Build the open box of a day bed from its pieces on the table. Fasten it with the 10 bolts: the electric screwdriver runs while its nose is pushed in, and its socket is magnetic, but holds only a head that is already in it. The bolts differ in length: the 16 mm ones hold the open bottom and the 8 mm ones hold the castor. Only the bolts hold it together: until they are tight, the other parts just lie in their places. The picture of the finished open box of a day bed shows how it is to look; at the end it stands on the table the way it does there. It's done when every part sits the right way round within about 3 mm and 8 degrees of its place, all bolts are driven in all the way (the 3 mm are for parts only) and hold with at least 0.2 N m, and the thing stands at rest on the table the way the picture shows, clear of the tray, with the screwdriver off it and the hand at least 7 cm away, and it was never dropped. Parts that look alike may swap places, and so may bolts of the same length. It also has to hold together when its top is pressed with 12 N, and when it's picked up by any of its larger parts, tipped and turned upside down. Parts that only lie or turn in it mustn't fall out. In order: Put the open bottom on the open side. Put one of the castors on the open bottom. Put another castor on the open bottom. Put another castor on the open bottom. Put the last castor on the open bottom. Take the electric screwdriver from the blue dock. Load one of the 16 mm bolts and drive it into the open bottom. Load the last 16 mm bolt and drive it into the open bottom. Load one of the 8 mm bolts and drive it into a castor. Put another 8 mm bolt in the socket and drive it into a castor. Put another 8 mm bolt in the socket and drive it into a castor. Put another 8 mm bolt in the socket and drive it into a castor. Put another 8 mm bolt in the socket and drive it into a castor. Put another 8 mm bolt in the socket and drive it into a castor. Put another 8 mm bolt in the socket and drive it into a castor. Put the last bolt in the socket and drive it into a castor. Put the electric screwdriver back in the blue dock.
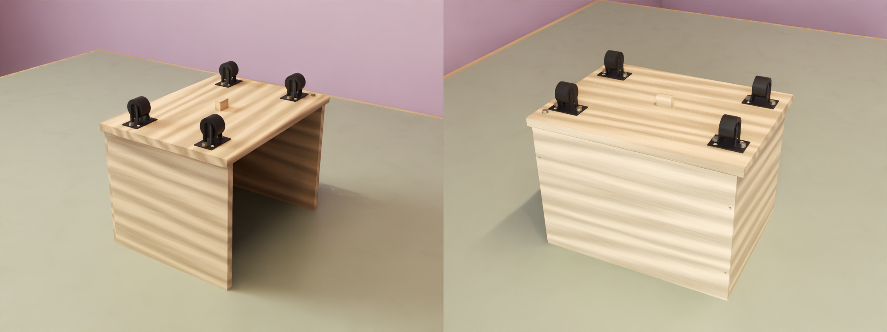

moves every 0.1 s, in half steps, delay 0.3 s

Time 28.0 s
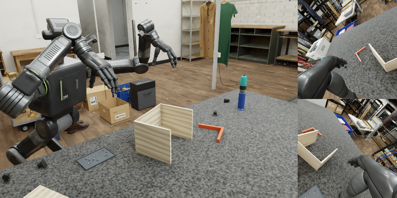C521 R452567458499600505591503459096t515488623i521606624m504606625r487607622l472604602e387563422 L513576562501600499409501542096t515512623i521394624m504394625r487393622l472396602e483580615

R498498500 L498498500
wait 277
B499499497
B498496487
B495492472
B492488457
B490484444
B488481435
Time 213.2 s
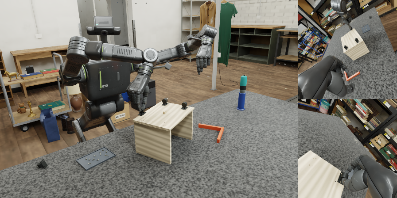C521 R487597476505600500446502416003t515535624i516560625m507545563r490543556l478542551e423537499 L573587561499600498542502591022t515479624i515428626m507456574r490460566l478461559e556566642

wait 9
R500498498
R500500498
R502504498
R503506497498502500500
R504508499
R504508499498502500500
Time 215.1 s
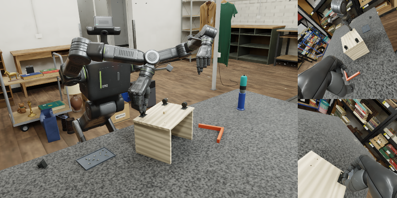C521 R488599475504600499445501417003t515535624i516560625m507545563r490543556l478542551e425539499 L573587561499600498542502591022t515479624i515428626m507456574r490460566l478461559e556566642

R498508500
R496506499
R494504499
R494502499
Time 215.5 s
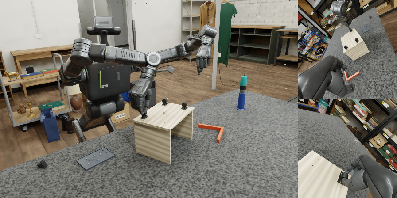C521 R489600475504600498444500417003t515535624i516560625m507545563r490543556l478542551e426540499 L573587561499600498542502591022t515479624i515428626m507456574r490460566l478461559e556566642

R494502501
R494502499
R494504499
hold
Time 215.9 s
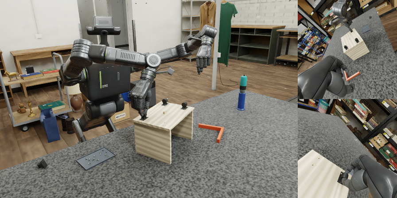C521 R489602475504600498444500417003t515535624i516560625m507545563r490543556l478542551e426540499 L573587561499600498542502591022t515479624i515428626m507456574r490460566l478461559e556566642

R494504499
R498498500t500511496
hold
Ri501491497
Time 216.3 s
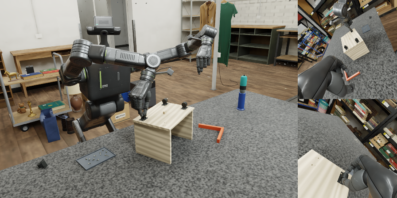C521 R488602475504600498444500417000t516537624i517557624m507545563r490543556l478542551e426540498 L573587561499600498542502591022t515479624i515428626m507456574r490460566l478461559e556566643

hold
hold
Rt501510497
hold
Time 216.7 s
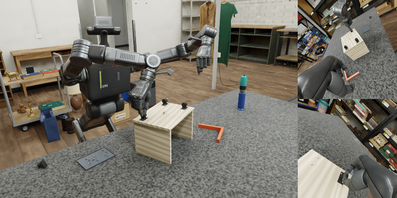C521 R488602475504600498444500417000t516538623i516557624m507545563r490543556l478542551e426540498 L573587561499600498542502591022t515479624i515428626m507456574r490460566l478461559e556566642

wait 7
Rt501507498i501493498
Rt500502499i500498499
Rt500499500i500501500
Rt500499500i500502500
Rt500498500i500502500
Rt500498500i500502500
Rt500492500i499507500m500499502r500499502l500499501
Rt500487501i499512501m500499506r500498504l500499504
Rr500497505l500499503
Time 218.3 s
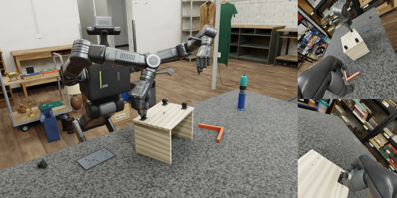C521 R488602475504600498444500417002t516535624i516559624m507545563r490543556l478542551e426540498 L573587561499600498542502591022t515479624i515428626m507456574r490460566l478461559e556566642

Rm500500506r500499506l501499505
Rt500497500i500502500m500500506r500499506l500499505
Ri500501500l500499504
Rl500499503
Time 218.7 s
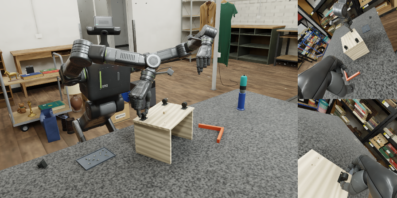C521 R488602475504600498444500417019t515524624i515570625m507544568r490541560l478540554e426540498 L573587561499600498542502591022t515479624i515428626m507456574r490460566l478461559e556566642

Rr500500501
R496496501
R496488501
R496476501
R496460501
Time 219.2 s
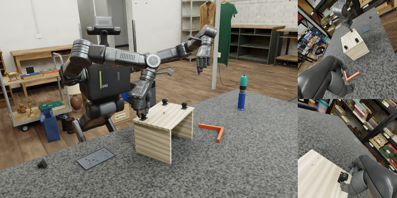C521 R488602475504600498444500417021t515522624i515572625m507544573r490540566l479539560e426540498 L573587561499600498542502591022t515479624i515428626m507456574r490460566l478461559e556566642

R496450499m500500501
R498454498
R498468498
R498484500
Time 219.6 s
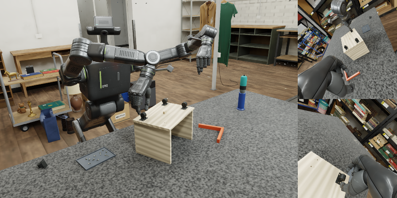C521 R488597475504600498444500417021t515522624i515572625m507544574r490540566l479539560e425539499 L573587561499600498542502591022t515479624i515428626m507456574r490460566l478461559e556566642

hold
hold
hold
hold
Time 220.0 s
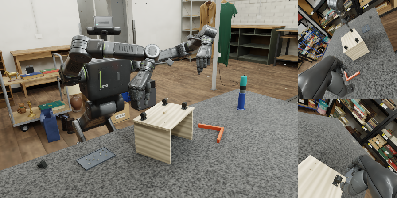C521 R488592475504600498444500417021t515522624i515572625m507544574r490540566l479539560e425537500 L573587561499600498542502591022t515479624i515428626m507456574r490460566l478461559e556566642

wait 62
B496500500
B485500500
B469499500
B455499499
B444499499
B439499499
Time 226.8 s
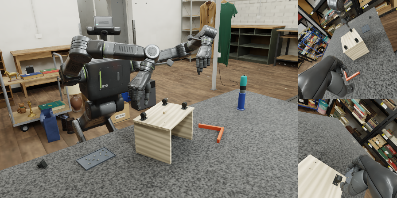C521 R488593475504600498444501417021t515522624i515572625m507544574r490540566l479539560e424537502 L572588562499600499542502591022t515479624i515428626m507456574r490460566l478461559e554566644

B439499500
B444499500
B452499500
B466499500
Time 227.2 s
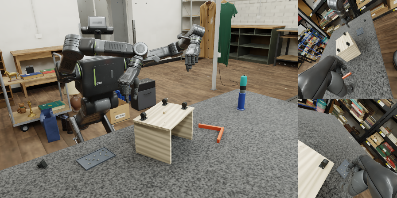C521 R473591494504600497444500417021t515522624i515572625m507544574r490540566l479539560e410536519 L558586581499600498542502591022t515479624i515428626m507456574r490460566l478461559e542566662

B481500500
hold
hold
hold
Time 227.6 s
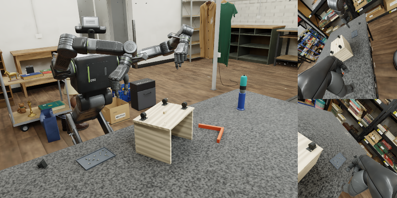C521 R462592510504600497444500417021t515522624i515572625m507544574r490540566l479539560e399537535 L547586597499600498542502591022t515479624i515428626m507456574r490460566l478461559e530566677

R496496501
hold
hold
hold
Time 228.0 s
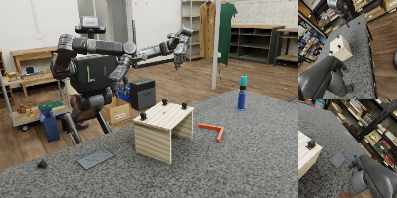C521 R462593510504600498444500417021t515522624i515572625m507544574r490540566l479539560e398537537 L547587597499600499542502591022t515479624i515428626m507456574r490460566l478461559e529566678

hold
hold
hold
hold
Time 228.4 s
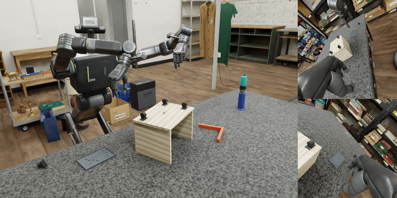C521 R461592511504600498444500417021t515522624i515572625m507544574r490540566l479539560e398536537 L546587598499600498542502591022t515479624i515428626m507456574r490460566l478461559e529566679

hold
hold
hold
hold
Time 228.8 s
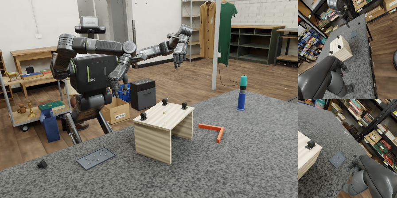C521 R461592511504600498444500417021t515522624i515572625m507544574r490540566l479539560e398537537 L546587597499600498542502591022t515479624i515428626m507456574r490460566l478461559e529566679

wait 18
R496496501t500498500i500502500
R496486499502498500500
R490478494505496497500t500497500i500503500
R476476485517488492500
R459488472529480485500
R439506458542472478500
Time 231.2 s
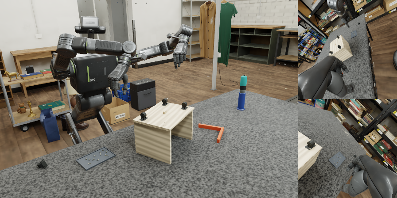C521 R461592511504600498444501417023t515521624i515573625m507544574r490540566l479539560e398536537 L546587597499600498542502591022t515479624i515428626m507456574r490460566l478461559e529566679

R425528451549466472500
R415542443554466465500
R411550442551468462500
R406554439547474454500
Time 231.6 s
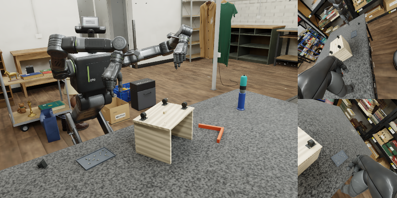C521 R455589507511598516455519413026t515519624i515575625m507544574r490540566l479539560e385537530 L546587598499600498542502591022t515479624i515428626m507456574r490460566l478461559e529566679

R402556440540480452500
R398554437532490450500e370582488
R398552437522498452500
R400550441512506454500
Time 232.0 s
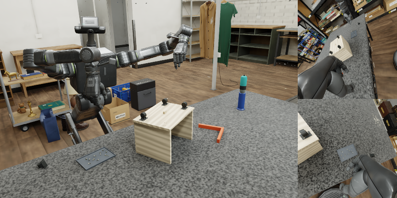C521 R439598496527582551483556419026t515519624i515575625m507544574r490540566l479539560e359551518 L546587597499600498542502591022t515479624i515428626m507456574r490460566l478461559e529566679

R403548444504510456500
R404548446494516462500
R404548446485520469500
R405548450476522477500e416530546
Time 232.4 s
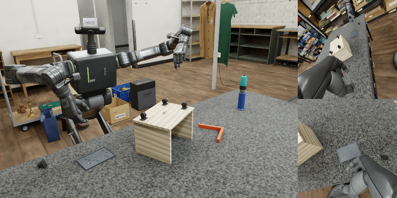C521 R421608485548560564506570429026t515519624i515575625m507544574r490540566l479539560e335566518 L546587597499600498542502591022t515479624i515428626m507456574r490460566l478461559e529566679

R402550448468524485500 Le500496500
R403548452460522495500
R403550454454522504500
R409542453449518511500
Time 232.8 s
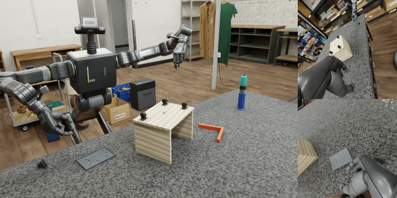C521 R404618474567552553512562423026t515519624i515575625m507544574r490540566l479539560e317576525 L546587597499600498542502591022t515479624i515428626m507456574r490460566l478461559e529566679

R411542452445514519500
R421542458446510523500
R433538466452506523500
R454536478465504518500
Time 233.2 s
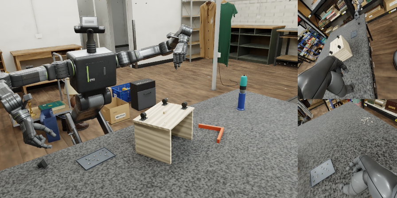C521 R386628463572564526501537407026t515519624i515575625m507544574r490540566l479539560e304579535 L546587597499600498542502591022t515479624i515428626m507456574r490460566l478461559e529566678

R473534488480502513500
R487528497491502506500
R496518499
R498508500
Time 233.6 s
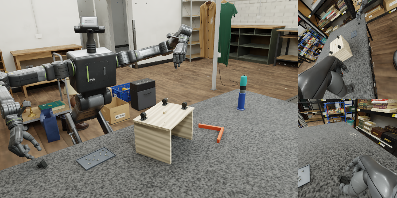C521 R372637455563578501493506400026t515519624i515575625m507544574r490540566l479539560e299580540 L546587597499600498542502591022t515479624i515428626m507456574r490460566l478461559e529566678

hold
hold
hold
hold
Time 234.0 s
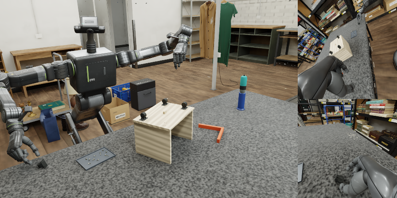C521 R370641454561579497492502400026t515519624i515575625m507544574r490540566l479539560e299581540 L546587597499600498542502591022t515479624i515428626m507456574r490460566l478461559e529566678

R500496502
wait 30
R502502502
R506508501
R511518502
R515522503
R517524502i500499500
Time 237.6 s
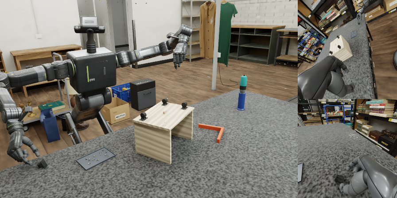C521 R371642454561579497492502400026t515519624i515575625m507544574r490540566l479539560e299581539 L546587597499600498542502591022t515479624i515428626m507456574r490460566l478461559e529566678

R517520502
R513518501498500500500t500503500
R509512502t500507499i500495499m500500498r500500499l500501499
R504508501t500511499i501491499m500500497r500500497l501500497
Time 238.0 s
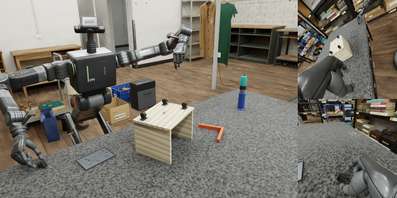C521 R374646454561579497492502400026t515519624i515575625m507544574r490540566l479539560e301582537 L546587597499600498542502591022t515479624i515428626m507456574r490460566l478461559e529566678

Rt500498500i500501500m499500500r500500501l501500500
Rl500500501
Rm500500502r500500502
Rt500504500i500497500
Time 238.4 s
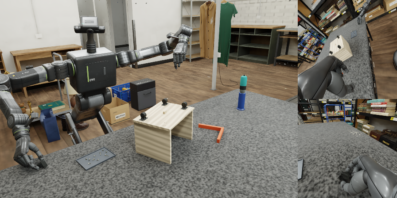C521 R375649454560580497492502400015t515526624i516569624m507544572r490540564l479539558e303583536 L546587597499600498542502591022t515479624i515428626m507456574r490460566l478461559e529566678

Rt500505500i500497500
Rt500505500i500496500
Rt500504500i500497500
Ri500497500
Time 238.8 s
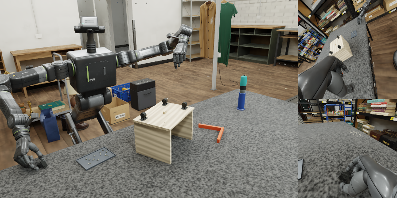C521 R375649454560580497492502400020t515523624i515572625m506544574r490540566l479539560e303583536 L546587597499600498542502591022t515479624i515428626m507456574r490460566l478461559e529566678

Rt500503500i500497500
Rt500503500i500497500
Rt500503500i500497500
Rt499504500i499497500
Ri500497500
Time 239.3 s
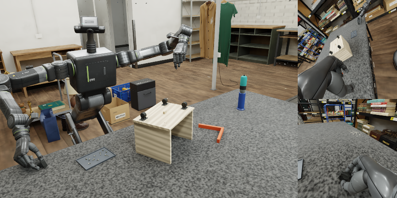C521 R375649454560580497492502400013t515528624i516568625m506544574r490540566l479539560e303583536 L546587597499600498542502591022t515479624i515428626m507456574r490460566l478461559e529566678

Rt500499500i500501500
Rt501505499i501495499m500500499r500500499l500500499
Rt501510497i501490497m500500497r500500497l500500497
Rt501514496i502487496
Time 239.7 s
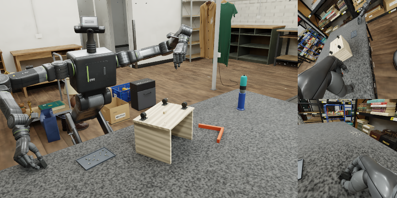C521 R375649454561580497492502400009t515530625i515566625m506544574r490540566l479539560e303583536 L546587597499600498542502591022t515479624i515428626m507456574r490460566l478461559e529566678

Rm500500497r500500497l501500497
Rt501513496i502487496m500500497r500500497l501501498
Rm500500497r500500497l501501498
Rm500500497r500500497l500500498
Rm500500497r500500497l500500498
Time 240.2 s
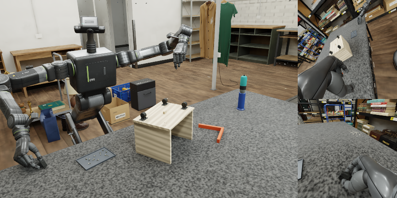C521 R375649454560580497492502400007t515532624i516564625m507544571r490540563l479539556e303583536 L546587597499600498542502591022t515479624i515428626m507456574r490460566l478461559e529566678

R500494502m500500497l500500498
R500488502m500500497r500501497l500501498
R500478502500500502500m500500497
R500470500500498510500m500501498l500501499
R502466500499496523500m500501498r500501499
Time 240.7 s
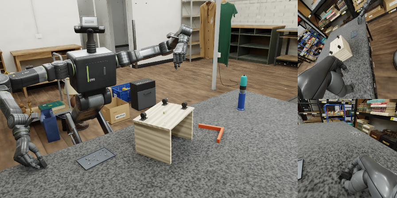C521 R375649454560580497492502400007t515532624i516564625m507544566r490540559l479540553e303583536 L546587597499600498542502591022t515479624i515428626m507456574r490460566l478461559e529566678

R506472501499492539500l500501499e518484481
R509482502498490556500r500502499
R511488502497490566500
R513494501497490570500
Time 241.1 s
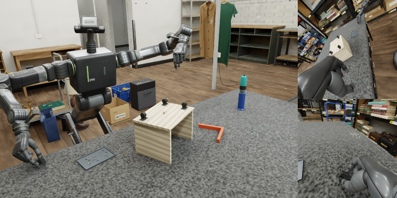C521 R375644454553585497494501400008t515532624i516564625m507545563r490541557l479541551e303582536 L546587597499600498542502591022t515479624i515428626m507456574r490460566l478461559e529566678

R513496503496490573500r499501500
R513498503498488572500e575480450
R513498503496488573500 Le500500500
R513500501498490572500e588482455
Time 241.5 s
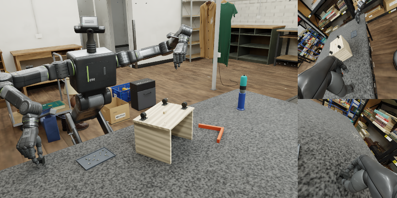C521 R375642454513599498501498400008t515532624i516564625m507545562r490543556l479542551e310579529 L546587597499600498542502591022t515479624i515428626m507456574r490460566l478461559e529566678

R513498501496490573500
R507508505497490570500
R502504502497490560500
R494508501498492548500
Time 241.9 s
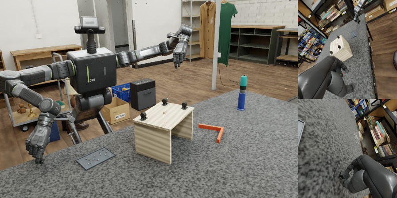C521 R376641454467594496509499400008t515532624i516564625m507545562r490543556l478542551e325574521 L546587597499600498542502591022t515479624i515428626m507456574r490460566l478461559e529566678

R488510501500496529500
R485508499499498513500
R487510499
R494512501
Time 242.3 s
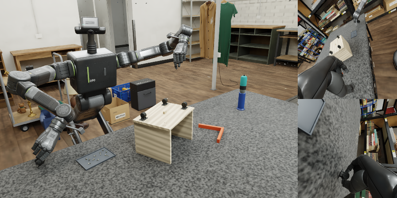C521 R376641454435575492515502401008t515532624i516564625m507545562r490543556l478542551e339575515 L546587597499600498542502591022t515479624i515428626m507456574r490460566l478461559e529567678

R502508502500500500500
R509506502
R509506502t502513496
R507508503i502488497
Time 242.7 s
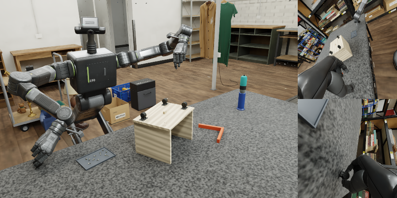C521 R374643454433573491515502401008t515532624i516564625m507545562r490543556l478542551e340576515 L546587597499600498542502591022t515479624i515428626m507456574r490460566l478461559e529567678

R507508503
R507508503t501508498i501492498
Rt500501500i500499500
R500500502t499497500i499503500
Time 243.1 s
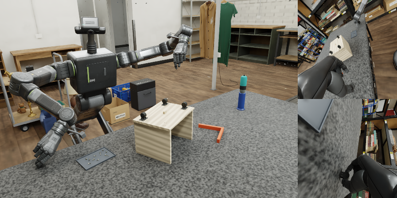C521 R376644454432573491515502401007t515533624i516563625m507545562r490543556l478542551e342576515 L546587597499600498542502591022t515479624i515428626m507456574r490460566l478461559e529567678

Rt500496500i500504500
Rt500496500i500504500
Rt500493501i500506501m500499502r500499502l500499501
Rt500492501i499506501m500499507r500498503l500498504
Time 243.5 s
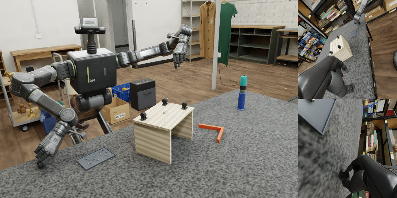C521 R377645454432573491515502401007t515532624i516564625m507545562r490543556l478542551e343577514 L546587597499600498542502591022t515479624i515428626m507456574r490460566l478461559e529567678

Rt500493500m500499509r500498506l501498506
Rt500496500m500499507r500500504
Ri500501500m499500505r500500503l500500502
R498498500501500496500t500499500i500501500r500500502l500500502
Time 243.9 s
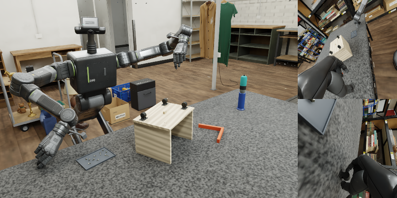C521 R377645454433573491515502401018t515525624i515570625m507544567r490542559l478540553e343577514 L546587597499600498542502591022t515479624i515428626m507456574r490460566l478461559e529567678

R498496500501500487500r500500502
R494494501505500476500t501498500i500501500m500500501r500500502l500500502
R492490500507500459500r500500502l500500502
R487490499508500447500i500501500
